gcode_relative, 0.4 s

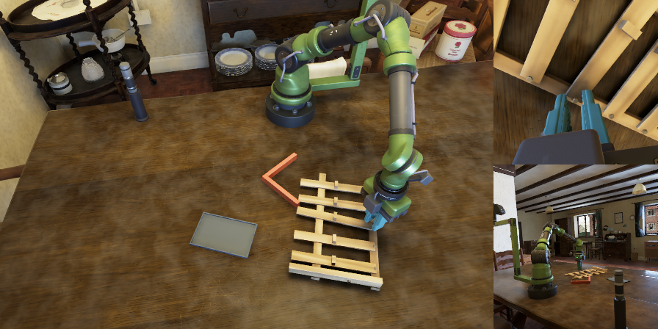R 483 98 797, 0 0 -100, -94 -34 0, 17. Camera 884 -242 1508, -66 6 -74, 14 99 -4

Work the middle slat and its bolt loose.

G91 G1 X-6.6 Y-15.3 Z7.9 A-0.7 B-0.6 C8.4 S25.8
